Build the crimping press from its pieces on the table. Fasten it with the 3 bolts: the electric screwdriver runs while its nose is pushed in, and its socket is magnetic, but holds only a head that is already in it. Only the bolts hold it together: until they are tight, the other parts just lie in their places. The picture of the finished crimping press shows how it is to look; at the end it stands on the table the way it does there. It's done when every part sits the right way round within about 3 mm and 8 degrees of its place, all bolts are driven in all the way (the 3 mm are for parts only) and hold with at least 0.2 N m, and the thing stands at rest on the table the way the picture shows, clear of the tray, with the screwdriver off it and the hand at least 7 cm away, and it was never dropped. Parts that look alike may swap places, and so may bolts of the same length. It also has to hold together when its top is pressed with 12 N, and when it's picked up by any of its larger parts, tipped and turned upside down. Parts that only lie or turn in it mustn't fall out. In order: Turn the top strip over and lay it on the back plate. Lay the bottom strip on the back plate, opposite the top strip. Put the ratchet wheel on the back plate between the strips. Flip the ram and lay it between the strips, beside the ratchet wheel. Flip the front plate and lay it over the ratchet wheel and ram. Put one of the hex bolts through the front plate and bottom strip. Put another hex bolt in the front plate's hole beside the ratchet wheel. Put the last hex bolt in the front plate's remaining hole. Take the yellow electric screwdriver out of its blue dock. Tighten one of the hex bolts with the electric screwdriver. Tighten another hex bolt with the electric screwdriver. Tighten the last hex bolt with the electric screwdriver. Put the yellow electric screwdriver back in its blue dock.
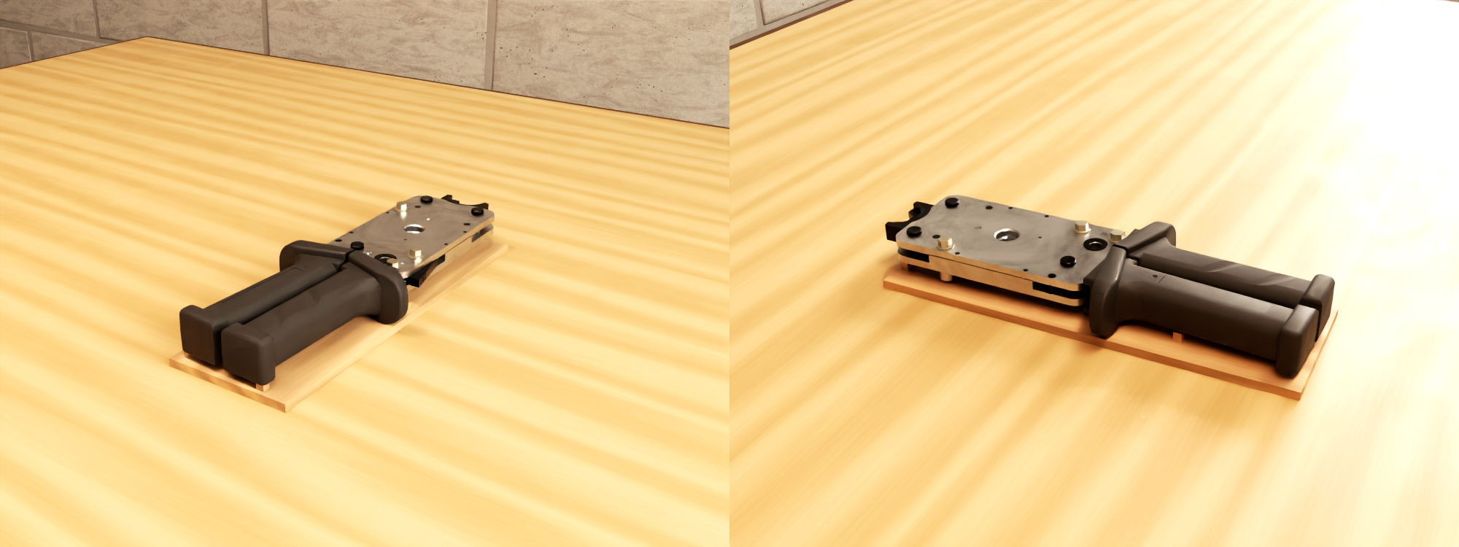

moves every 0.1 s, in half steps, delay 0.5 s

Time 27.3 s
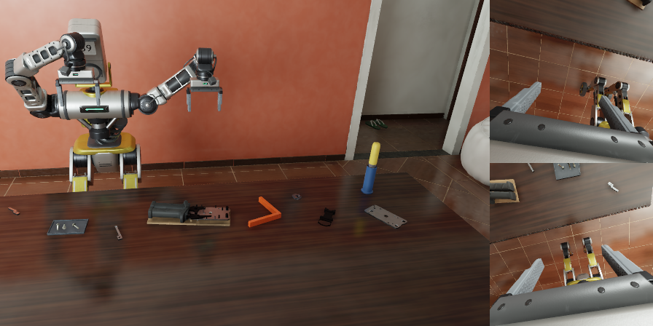C526 R361625604500600500402500479110e300604625 L467641652500600500402500479110e457611719

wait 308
R500502500 L500502500
Re492490494 Le505494504
Re487484490
Re487480488
Re487482488
Re487478488 Le511486506
Re485476486 Le512484507
Re485474486 Le512484507
Re485472486 Le512482507
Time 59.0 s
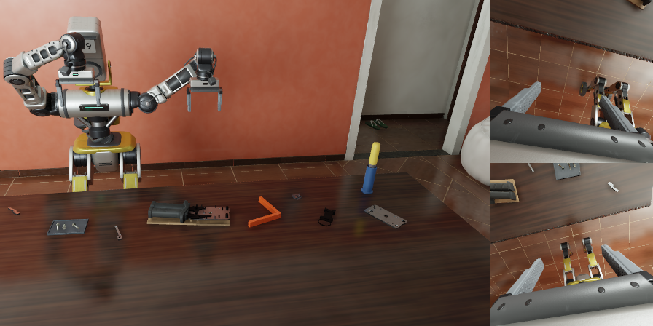C526 R361625604500600500402500479110e299602624 L467641652500600500402500479110e457609719

Re487472488 Le512482507
Re488472486 Le511480506
Re490474487 Le509482504
Re490476490 Le509482504
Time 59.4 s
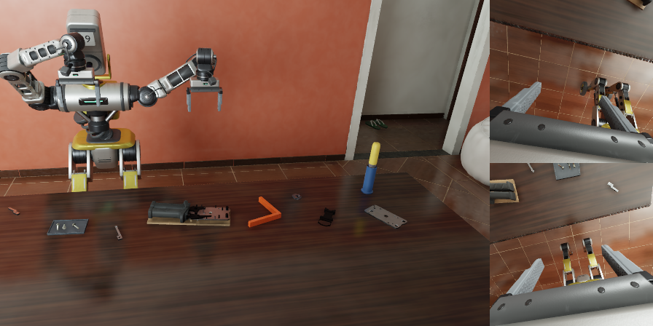C526 R361626604500600500402500479110e296597621 L467641652500600500402500479110e460606721

Re493478490 Le508482503
Re493478492
hold
R500498500e496486495 L500498500e503484502
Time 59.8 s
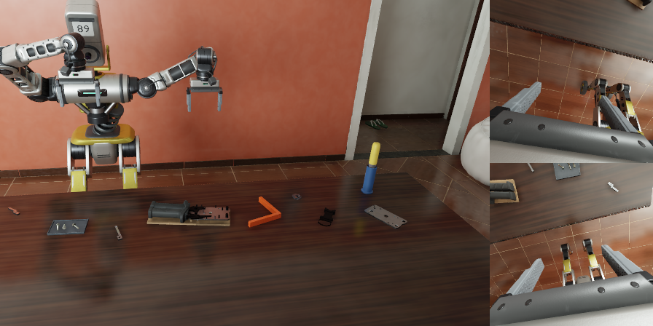C526 R361626604500600500402500479110e293591619 L467641652500600500402500479110e462602722

hold
hold
hold
hold
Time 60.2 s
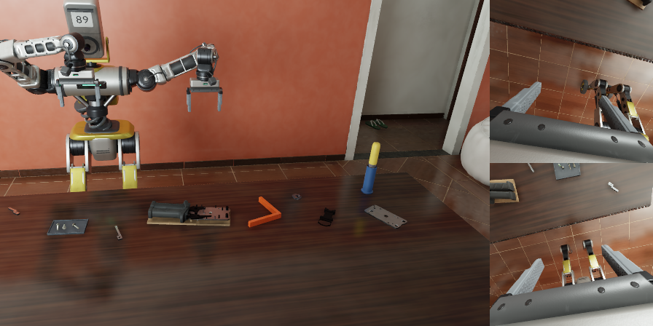C526 R361626604500600500402500479110e291586617 L467641651500600500402500479110e464598723

hold
hold
hold
hold
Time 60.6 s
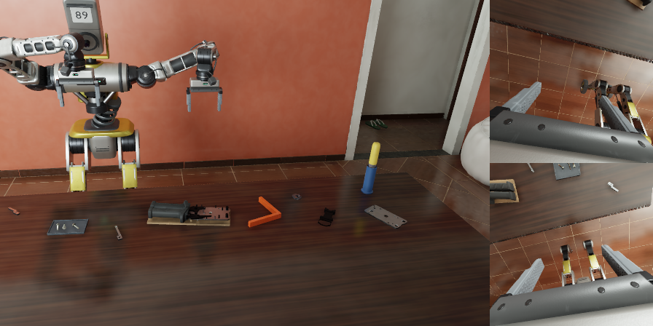C526 R361626604500600500402500479110e291585616 L467641651500600500402500479110e464597723

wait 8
L502502501499498502500
L500506503
L500510503499496504500e505518504
L500512503498494506500e509526504
L498514503498492509500e509530504
L494518501497492510500e509532504
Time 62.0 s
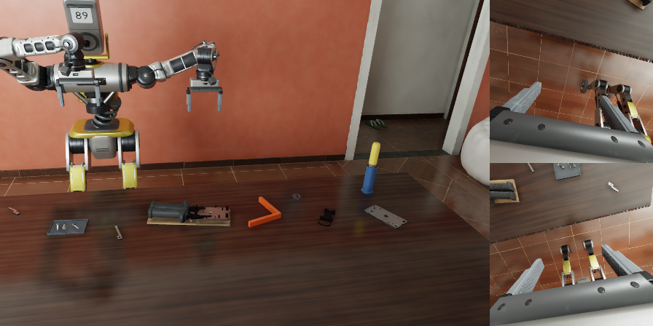C526 R361625604500600500402500479110e291584616 L467641651500600500402500479110e464597723

L494522498497492510500e510540503
L492522494497494510500e511542498
L484522491498494513500e512544491
L479522484498496513500e512544487
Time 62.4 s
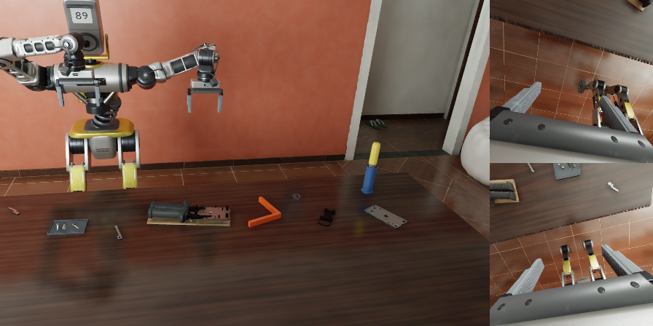C526 R361625604500600500402500479110e291584616 L467643652497600499403496476110e465600724

L476522479499498512500e513544480
L474520475500500510500e512542471
L469516472501502508500
L467512468501504506500
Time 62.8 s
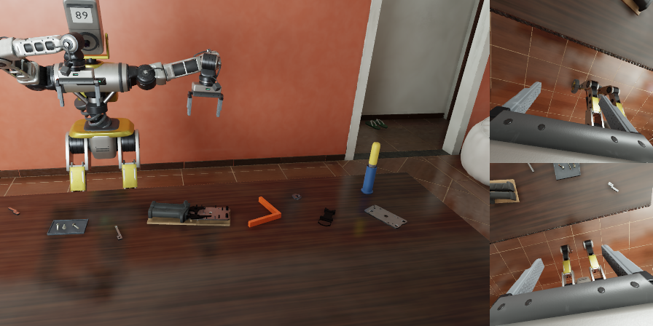C526 R361626604500600500402500479110e291584616 L465647652489599496405488471110e467608724

L464508465500504503500e508524456
L464502465502506501500e508516453
Re500500500 L464496465501506498500e504506451
L465492466502506494500
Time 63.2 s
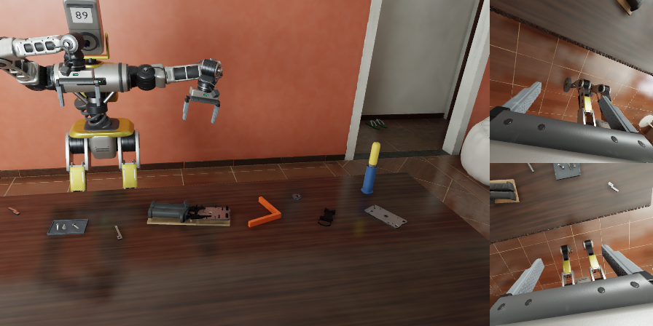C526 R361626604500600500402500479110e291585616 L460652648480598495407480470110e470617720

L465480464502506491500e502490441
L464472461502508487500e500476440
Re500504500 L472480471502506487500e498476453
L480486480501504488500
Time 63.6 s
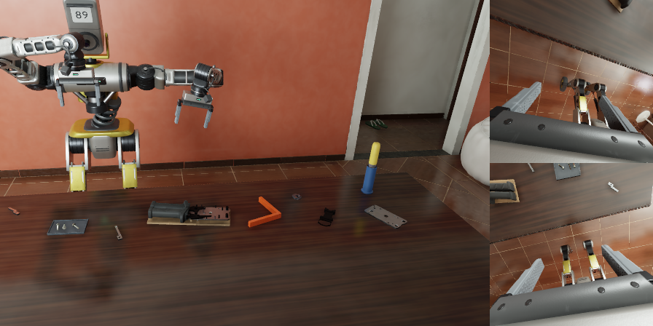C526 R361625604500600500402500479110e291584616 L453653640477597496407477472110e472623710

L484476481500504487500e495476466
L486476482500504487500
L490484487500502487500e494474478
L493488490500500490500
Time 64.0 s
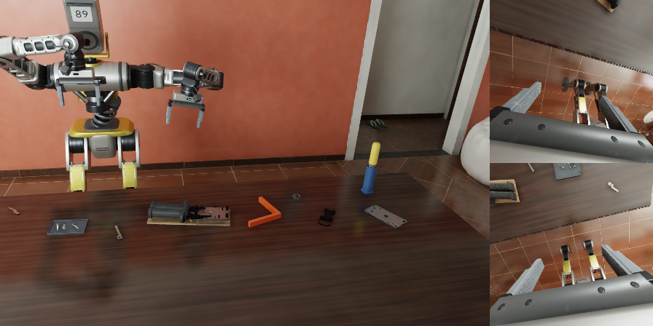C526 R361625604500600500402500479110e291583616 L446651633483599499404483477110e472621700

L495488494500500493500
L496490495500500493500e497484490
hold
hold
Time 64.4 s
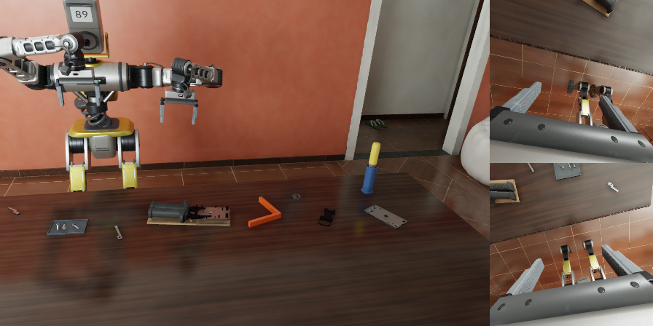C526 R361625604500600500402500479110e291584616 L442647629492600500402492479110e471617692

hold
L500500500
hold
hold
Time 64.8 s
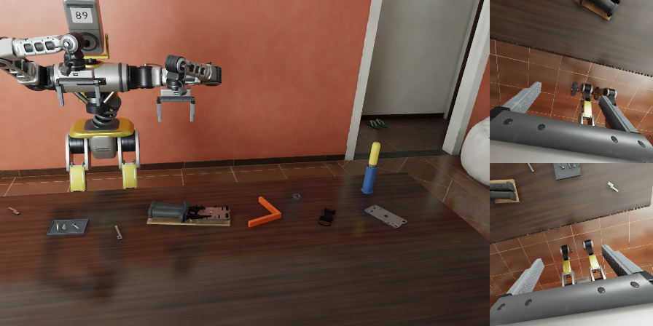C526 R361625604500600500402500479110e291584616 L441645628499600500402499479110e470613689

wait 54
B500500502
R504500501 L502500504 B500500508
R513500502500496500500 L509500512500496500500 B500500517
R521500506500494500500 L518500523500494500500 B500500527
R527500508500492500500 L520500530500492500500 B500500536
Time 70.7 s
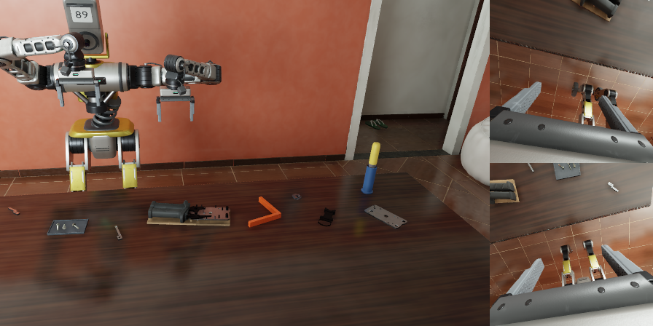C526 R361625604500600500402500479110e291584616 L441644628500600500402500479110e470613689

R528500509500492500500 L520500533500492500500 B500500545
R528500509500492500500 L519500532500492500500 B500500553
R527500510500492500500 L516500532500492500500 B500500561
R523500512500492500500 L513500530500492500500 B500500567
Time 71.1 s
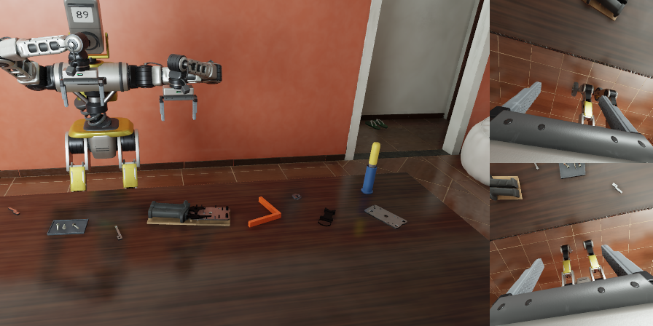C526 R366625606500600500403500474110e294584615 L445644633500600500403500474110e471613693

R520500513500492500500 L510500527500494500500 B500500572
R517500510 L508500523500494500500 B501500576
R513500510498496499500 L504500521 B501500580
R510500507498496499500 L502498517500496500500 B500500582
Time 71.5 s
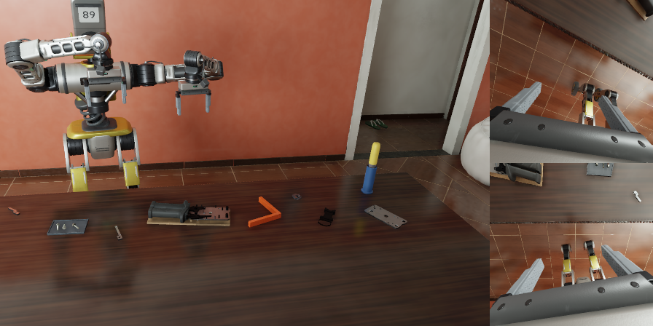C526 R385625612500600500410500456110e311585610 L457644655500600500410500456110e471615717

R507500508 L500498513 B500500582
R504500505500498500500 B500500582
R500500500 B500500580
L501500496 B500500577
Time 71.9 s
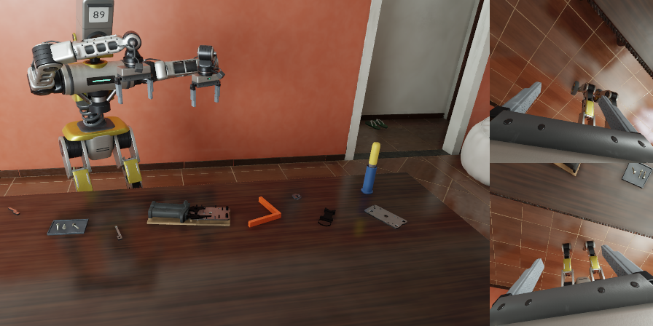C526 R407625627499600500425500434110e336585609 L466644687500600500425500434110e464617750

R495498496500502500500 L500500493 B500500574
R494500491500504500500 L502500487502502501500 B500500569
R494500485500504500500 L505500484500504500500 B500500563
R493500482501504498500 L506500479500506500500 B500500555
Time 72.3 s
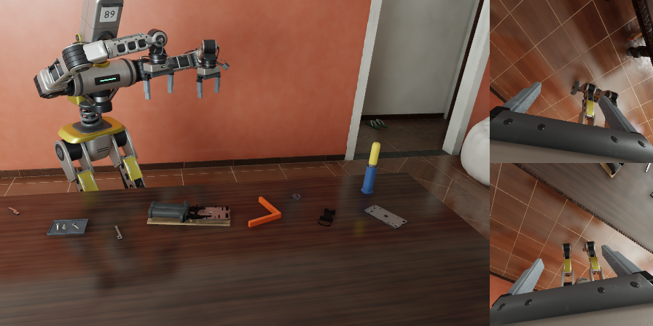C526 R425626647500600500445499416110e361585612 L465644720500600500445500417110e447618780

R493500480500506500500 L508500476500506500500 B501500548
R491500478500508500500 L510500473500506500500 B501500539
R494502475500508500500e484496481 L513502470500508500500 B500500531
R490500473500508500500 L514500468500508500500 B500500521
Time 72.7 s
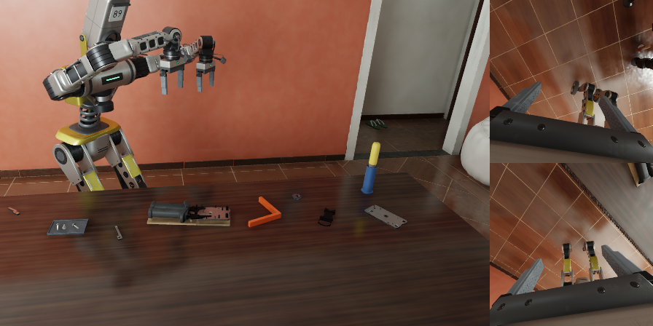C526 R434625665500600499463499407110e380585618 L460644745500600500463500407110e429617801

R489498472500508500500 L512498467500508500500 B500500511
R492500471500508500500 L515500464500508500500e524484478 B502500504
R494502475500506500500 L513500470500508500500 B509500503
R496500485502504501500 L509500484 B520500506
